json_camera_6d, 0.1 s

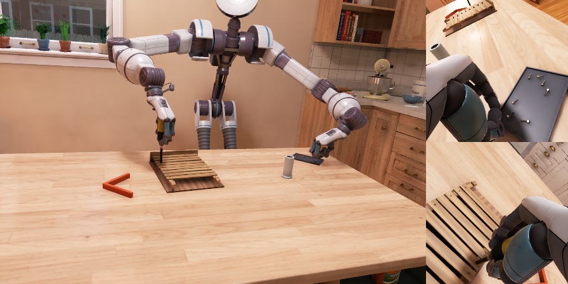R -208 -14 1364, -20 92 35, 57 39 -72, 20, tips 22 39 153, 33 78 155, 9 80 154. L 515 80 1635, -14 89 44, 93 -3 36, 0, tips 24 -49 133, 28 -64 135, 9 -55 87. Base. Camera 539, 8 -95 -29
{"right": {"position": [-0.208, -0.014, 1.364], "rotation": [0.800, -0.053, 0.598, 0.566, 0.395, -0.723], "gripper": 0.020, "thumb": [0.022, 0.039, 0.153], "index": [0.033, 0.078, 0.155], "middle": [0.009, 0.080, 0.154]}, "left": {"position": [0.515, 0.080, 1.635], "rotation": [-0.330, -0.461, 0.824, 0.934, -0.030, 0.357], "gripper": 0.000, "thumb": [0.024, -0.049, 0.133], "index": [0.028, -0.064, 0.135], "middle": [0.009, -0.055, 0.087]}, "base": [0.000, 0.000, 0.000]}

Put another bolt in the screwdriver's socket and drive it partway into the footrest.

{"right": {"position": [-0.209, -0.014, 1.366], "rotation": [0.800, -0.053, 0.598, 0.566, 0.395, -0.723], "gripper": 0.005, "thumb": [0.022, 0.063, 0.145], "index": [0.032, 0.069, 0.152], "middle": [0.008, 0.067, 0.149]}, "left": {"position": [0.515, 0.080, 1.635], "rotation": [-0.330, -0.461, 0.824, 0.934, -0.030, 0.357], "gripper": 0.000, "thumb": [0.024, -0.051, 0.132], "index": [0.028, -0.063, 0.135], "middle": [0.009, -0.055, 0.087]}, "base": [0.000, 0.000, 0.000]}
